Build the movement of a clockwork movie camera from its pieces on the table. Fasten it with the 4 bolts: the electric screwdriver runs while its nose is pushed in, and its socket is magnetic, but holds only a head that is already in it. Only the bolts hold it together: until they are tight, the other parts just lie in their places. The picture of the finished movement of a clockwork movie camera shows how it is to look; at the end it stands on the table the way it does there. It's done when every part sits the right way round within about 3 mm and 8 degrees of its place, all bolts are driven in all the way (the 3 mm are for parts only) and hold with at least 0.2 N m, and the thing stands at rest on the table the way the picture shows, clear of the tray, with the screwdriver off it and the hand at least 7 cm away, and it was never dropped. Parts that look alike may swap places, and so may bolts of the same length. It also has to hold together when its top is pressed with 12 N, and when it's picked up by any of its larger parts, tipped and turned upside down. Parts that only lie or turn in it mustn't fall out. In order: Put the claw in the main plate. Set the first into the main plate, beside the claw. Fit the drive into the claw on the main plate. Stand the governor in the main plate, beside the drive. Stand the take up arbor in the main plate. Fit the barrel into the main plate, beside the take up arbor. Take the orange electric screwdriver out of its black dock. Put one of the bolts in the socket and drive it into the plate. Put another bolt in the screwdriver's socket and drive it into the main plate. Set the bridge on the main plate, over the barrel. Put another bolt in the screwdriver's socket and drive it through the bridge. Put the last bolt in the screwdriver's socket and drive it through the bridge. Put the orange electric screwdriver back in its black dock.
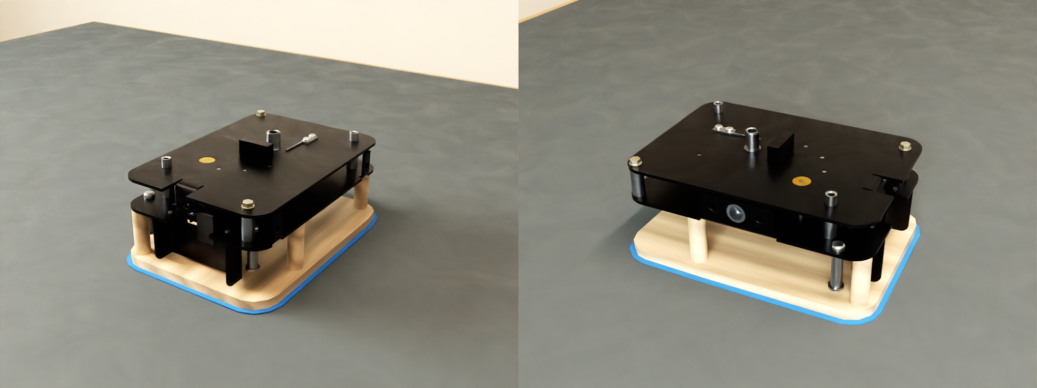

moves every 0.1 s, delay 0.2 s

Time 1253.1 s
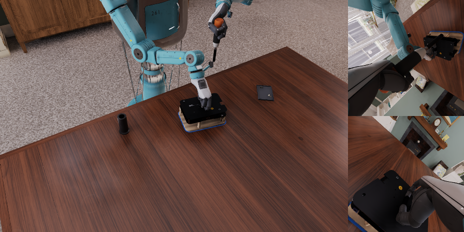C546 R536716476501600499531499405013t517527607i518565609m507545563e465681536 L555645507540527413591476534000t537435602i520466573m505466572e596644613

R499500500e496499494
Lt497493496
Re497498493
R500500500
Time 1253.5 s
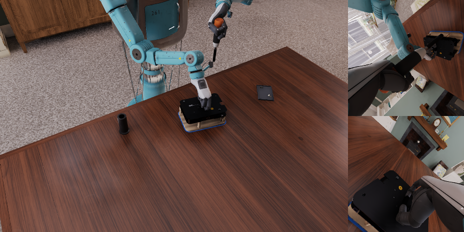C546 R536716476501600499531499405013t517527607i518565609m507545563e464681534 L555645507540527413591476534000t537435602i520466573m505466572e596644613

Re497498493
R500500500 Li502487483
hold
hold
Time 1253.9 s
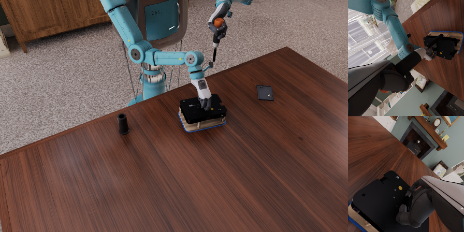C546 R536716476501600499531499405013t517527607i518565609m507545563e462680531 L555645508540527413591476534000t537435602i520466573m505466572e595644613

hold
hold
hold
Lt496493496
hold
hold
Li502488482
Lt497493495
hold
hold
hold
hold
Li503488482
hold
Lt497494497
hold
hold
hold
hold
Lt497494496
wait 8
Lt497495497
hold
hold
hold
Lt498495497
hold
hold
hold
hold
hold
R500501501t501511496i502487494
Rt500502499i500498499
Rt500499500i500501500
Rt500498500i500502500
Rt500497500i500502500
Rt500496501i500502500
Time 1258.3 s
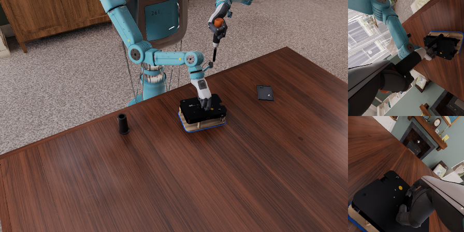C546 R536716476501600499531499405015t517526607i518566609m507545563e462680531 L555645508540527413591476534000t537435601i520466573m505466572e596644613

Rt499494500i499507499m500499503
Rt499497499i499507499m500499506
Rm500500507
Rt500501499i500501499m500500506
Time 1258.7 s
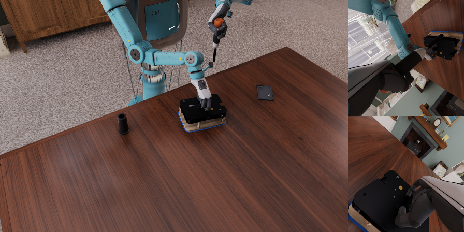C546 R536717476501600499531499405023t517521607i517572608m507544565e462680531 L555645508540527413591476534000t537435601i520466573m505466572e595644613

Ri500499500m500500506 Lt497494497
Ri500498500
hold
hold
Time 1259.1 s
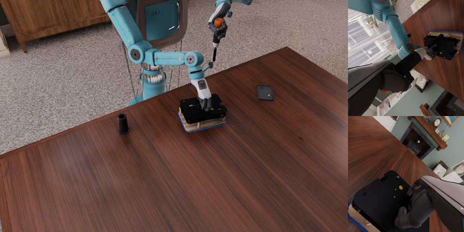C546 R536717476501600499531499405022t517521606i517573608m507544573e462680531 L555645508540527413591476534000t537435602i519466573m505466572e596644613

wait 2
Li502488481
R500499500
R500496500
R500491500
R500485500
R500481500
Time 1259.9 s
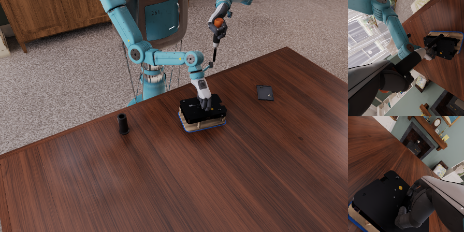C546 R536715476501600499531499405022t517521606i517572608m507544574e462680531 L555645508540527413591476534000t537435602i519466573m505466572e596644613

R500477500
R500475500
R500479500
R500487500
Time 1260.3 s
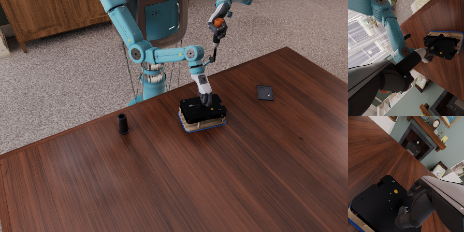C546 R536707476501600499531499405022t517521606i517572608m507544574e464678530 L555645508540527413591476534000t537435602i519466573m505466572e596644613

R500494500
hold
hold
hold
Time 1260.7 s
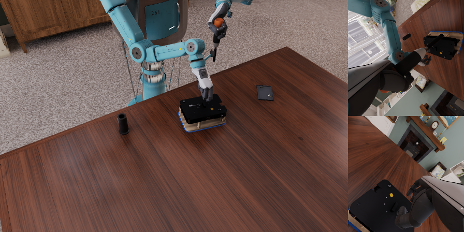C546 R536702476501600499531499405022t517521606i517572608m507544574e465677529 L555645508540527413591476534000t537435602i519466573m505466572e595644613

Re505501506
Li503488482
hold
hold
hold
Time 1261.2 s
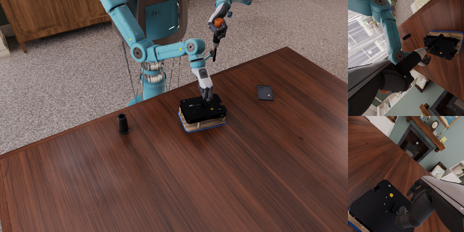C546 R536702476501600499531499405022t517521606i517572608m507544574e466677530 L555645508540527413591476534000t537435602i520466573m505466572e595644613

hold
hold
hold
Lm501491481
hold
hold
Lt496493497
Li502488482
hold
hold
hold
Lt497493495
hold
hold
hold
hold
hold
hold
hold
hold
hold
hold
hold
Lm501491480
hold
hold
hold
Li503488482
hold
hold
Lt498494496
hold
hold
hold
hold
hold
Lt497494497
hold
hold
hold
Lt497494497
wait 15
Lt496494496
Li502487483
hold
hold
hold
hold
hold
hold
hold
hold
hold
R499500500t500501500i500498500
R495500499500503500500t501507500i501495500e496501496
R489500498500506500500t501510500e491501492 Li503488482
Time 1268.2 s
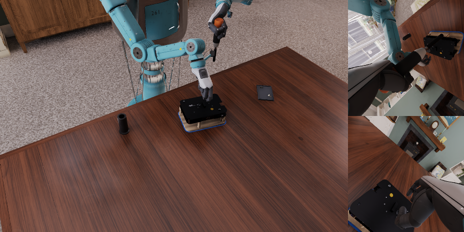C546 R536702476501600499531499405021t517522606i517572608m507544574e466678530 L555645508540527413591476534000t536435601i519466574m506466572e595644613

R482500496499510500500i501495500e486502489
R475501494499514500500t500501500i500495500e482502487
R471501494499516500500i500495500e481502487 Lt497495497m500491480
R469500495499517501500t500499500
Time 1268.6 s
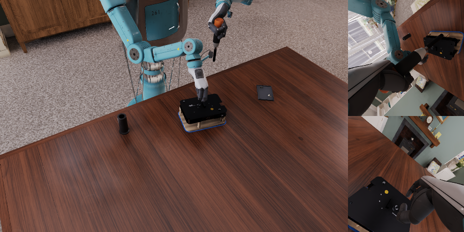C546 R528702474501600498517498401009t518530607i518566608m507544574e460679526 L555645508540527413591476534000t536435601i519466573m506466572e596644613

R469500495499517501500t500502500
R469500495499517501500t500500499
R470500494499516501500t500503499i500496499m500500499
R471501494498515501500t500505497i501494497m500500497
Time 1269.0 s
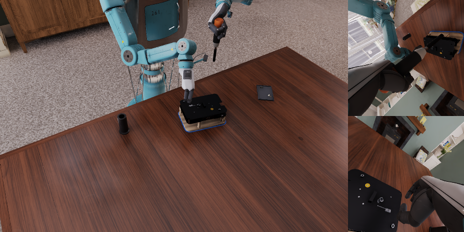C546 R515702472500600496492496400008t517530606i518562608m507544574e454681525 L555645508540527413591476534000t536435601i519466573m505466572e596644613

R478500495499512500500t501506498i501493497
R485501498500508500500t500500501i499503501m499500502
R492500499500504501500i499505502m499500502 Lt498495497m501491480
hold
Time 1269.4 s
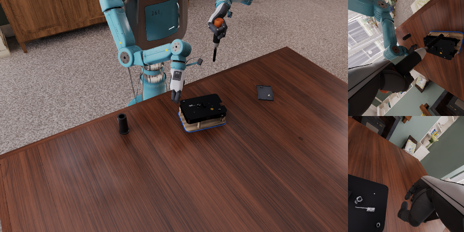C546 R505702470499600495474495404001t518534604i519557606m507544572e450683526 L555645508540527413591476534000t536435601i519466573m505466572e596644613

Rm500500501
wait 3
Lt497494497
Li502488482 B501504500
B503511500
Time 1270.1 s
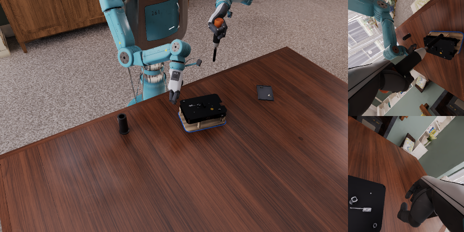C546 R504702470498600495473494404006t517532606i518562607m506544574e450683526 L555645508540527413591476534000t537435601i520466573m505466572e596644613

B505519500
B507527500
B509534500
B510541501
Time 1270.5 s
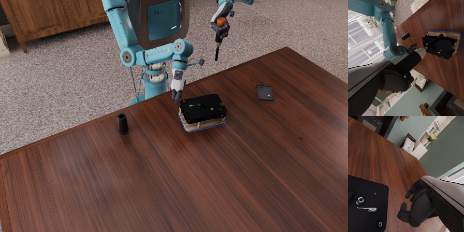C546 R510702472498600495473495404006t517532606i518562607m506544574e458683528 L560645510540527413591476534000t537435602i519466573m505466572e603644615

B512546501
B513551500
B514556500
Lm501491481 B515560501
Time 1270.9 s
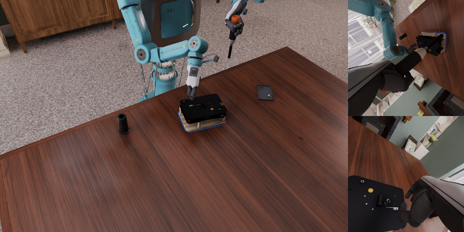C546 R529702479498600495473494404006t517532606i518562607m506544574e478683536 L579645517540527413591476535000t537435602i519466573m505466572e623644623

B516563501
B517565500
B517566500
B517566501
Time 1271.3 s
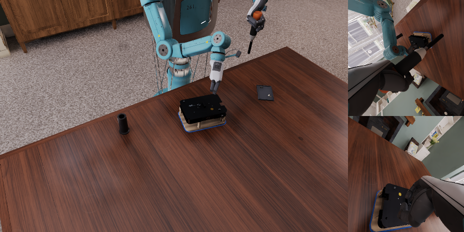C546 R556702489498600495473494404006t517532606i518562607m506544574e505683546 L606645527541527413591476535000t537435602i519466573m505466572e650644633

B516565501
B516564501
B516561500
B515557500
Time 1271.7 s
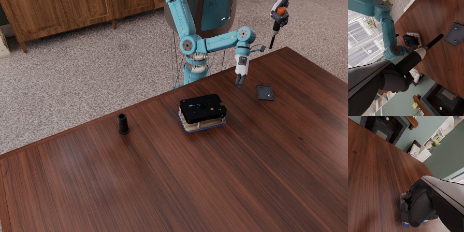C546 R585702500498600495473494404006t517532606i518562607m506544574e534683557 L635645538541527413591476535000t537435602i519466573m505466572e679644644

B513553501
B512548501
B511543500
B509536500
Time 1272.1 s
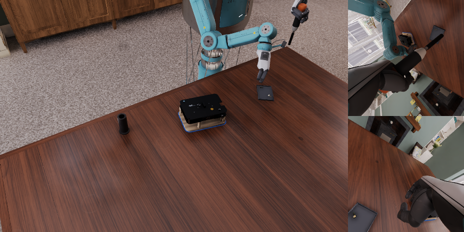C546 R610702509498600495474494404006t517532606i518562608m506544574e558683565 L660645547541527413591476535000t537435602i519466573m505466572e702644653

Lm502491480 B508529500
B506522500
B504515500
B501507500
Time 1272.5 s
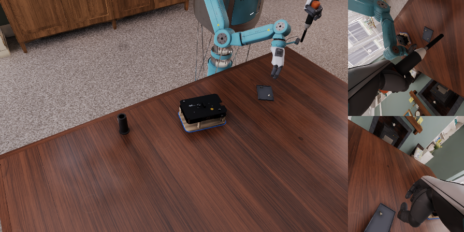C546 R625702514498600495474494404006t517532606i518562608m506544574e571683570 L675645553541527413591476535000t537435602i519466573m506466572e716644658

Lm501491480
hold
hold
hold
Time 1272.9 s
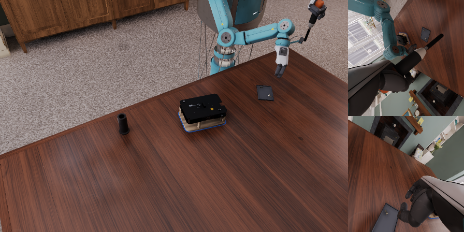C546 R627702516498600495474494404006t517532606i518562608m506544574e573683571 L677645554541527413591476535000t537435602i519466573m506466572e717644659

hold
hold
hold
Li503488482
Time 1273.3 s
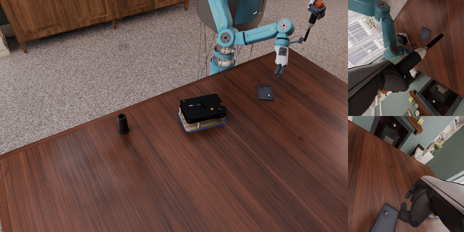C546 R627702515498600495474494404006t517532606i518562608m506544574e573683571 L677645554541527413591476535000t537435602i519466573m506466572e717644659

hold
Lm500491480
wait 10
Lt496493496
Lm501491480
hold
hold
Li502488481
hold
hold
hold
hold
R500505500
R499512500 Lt497493496
R498521499
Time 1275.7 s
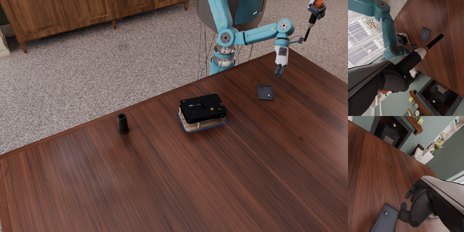C546 R627703515498600495474494404006t517532606i518562608m506544574e573683571 L677645554541527413591476535000t536435602i519466573m505466572e717644659

R497529498
R497535498
R497537498499501499500
R497535498 Li503488482
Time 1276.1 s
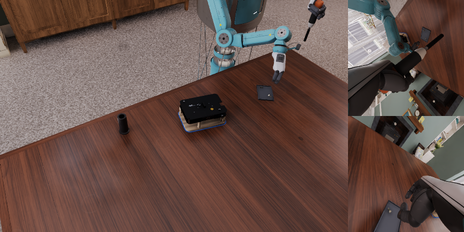C546 R626715515498600495474495404006t517532606i518562608m506544574e570686574 L677645554541527413591476535000t536435602i519466573m505466572e717644659

R498531499
R499525499 Lt498493496
R499520499
R499516499
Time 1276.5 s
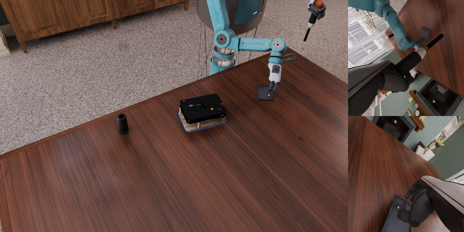C546 R625728514498600494473494404006t517532606i518562608m506544574e569688577 L677645554541527413591476535000t537435602i519466573m505466572e717644659

R499514500
R500511500
R500507500
R500503500
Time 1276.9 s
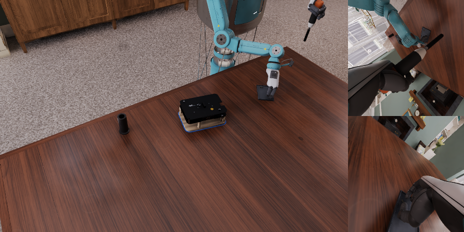C546 R625735514499600494473494404006t517532606i518562608m506544574e569688578 L677645554541527413591476535000t537435602i520466573m505466572e717644659

hold
R500501500
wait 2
Re511505517
Lt497494496
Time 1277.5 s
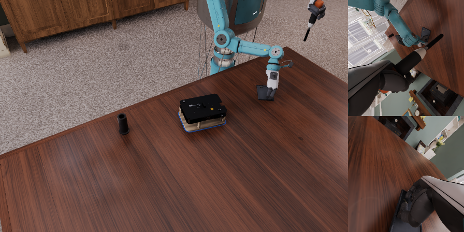C546 R625735514499600494473494404006t517532606i518562608m506544574e569688578 L677645554541527413591476535000t537435602i520466573m505466572e717644659

R499501501
hold
Rt500501500i500499500
Rt500504500i500495500
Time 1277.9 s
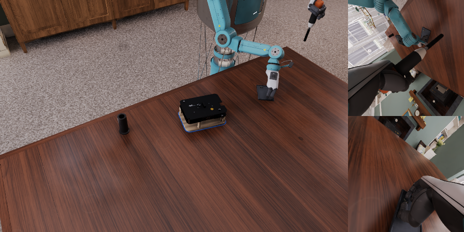C546 R625735514499600494473494404006t517532606i518562608m506544574e572690583 L677645554541527413591476535000t537435601i520466573m505466572e717644659

hold
Ri500495500
Rt500502500i501495500
Ri501495500
